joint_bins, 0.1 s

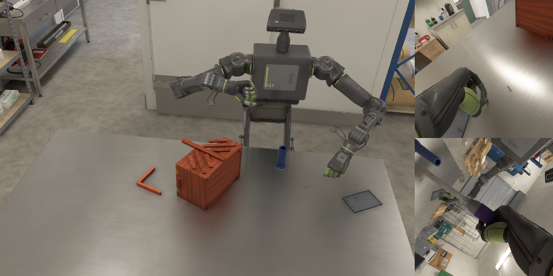R joints 62 60 -35 109 -46 55 51, 470 -140 1170, 74 66 -13, -67 74 -9, 0, tips 35 63 103, 20 37 69, 5 36 68, -9 33 63, -22 37 55. L joints 55 50 -56 91 81 -56 3, 541 198 851, -10 -23 -97, -86 52 -3, 0, tips 18 -42 106, 19 -51 107, 6 -45 62, -10 -43 56, -22 -42 51. Torso joints 370. Base. Camera 1960 -254 2090, -80 -5 -60, -7 100 1

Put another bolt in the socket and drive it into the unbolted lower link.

128 128 128 128 128 128 128 0 128 128 128 128 128 128 129 128 128 128 128 128 128 128 128 131 119 128 114 141 117 92 1 127 132 130 127 124 130 128 129 132 128 128 129 128 128 130 128 128 128 128
